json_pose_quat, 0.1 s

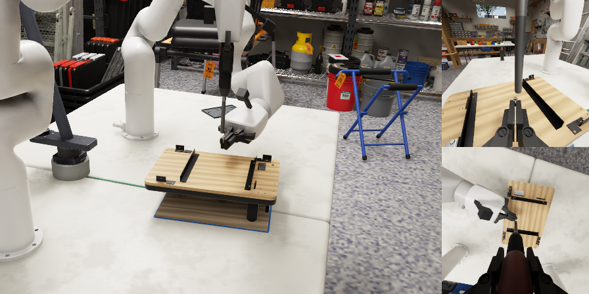R 419 26 362, 0 0 -100, 26 -97 0, 34. L 431 49 151, -26 -95 -18, -96 27 0, 2. Camera 670 -1010 610, -22 89 -40, 96 26 5
{"right": {"position": [0.419, 0.026, 0.362], "rotation": [0.000, -0.991, -0.131, 0.000], "gripper": 0.034}, "left": {"position": [0.431, 0.049, 0.151], "rotation": [0.508, 0.466, -0.613, 0.387], "gripper": 0.002}}

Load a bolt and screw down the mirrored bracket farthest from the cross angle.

{"right": {"position": [0.419, 0.026, 0.363], "gripper": 0.000}, "left": {"position": [0.427, 0.047, 0.157], "rotation": [0.509, 0.466, -0.612, 0.386], "gripper": 0.000}}
